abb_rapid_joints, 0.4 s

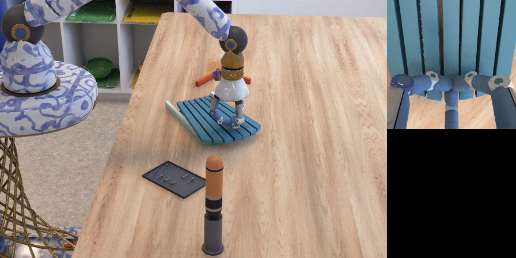R joints -11 55 -15 81 17 47 -10, 609 13 48, 0 0 -100, 100 0 0, 0, tips 0 -8 132, 7 4 132, -7 4 133. Torso joints 528. Base. Camera 632 -1567 903, -7 87 -48, 100 8 0
MoveAbsJ [-11.1,54.6,-15.4,80.6,17.2,47.1,-10.1], vmax, fine, tool0;
g_MoveTo 0.0;
Set_thumb [0.0,-7.8,132.3];
Set_index [6.5,4.4,132.2];
Set_middle [-6.8,4.2,132.6];
Set_torso [527.9];
Set_base [0.0,0.0,0.0];

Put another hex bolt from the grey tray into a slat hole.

MoveAbsJ [-11.0,55.2,-15.3,80.6,17.3,46.6,-10.1], vmax, fine, tool0;
Set_thumb [0.0,-3.1,128.9];
Set_index [0.2,0.2,127.1];
Set_middle [-0.8,1.0,127.7];
Set_base [-0.1,0.1,0.0];
